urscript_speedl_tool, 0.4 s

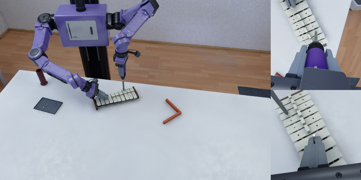R -189 992 905, 75 66 1, 2 0 -100, 2. L -84 850 976, -2 100 0, 24 0 97, 37. Base. Camera 1040, -1 72 70, 100 1 0

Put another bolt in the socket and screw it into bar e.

speedl(in_tool([0.000, 0.000, 0.000, 0.00, 0.00, 0.00]), a=5) # right
rq_move(255) # right
speedl(in_tool([0.001, 0.001, 0.014, 0.00, 0.00, 0.00]), a=5) # left
rq_move(181) # left
set_base([0.000, 0.000, 0.000])
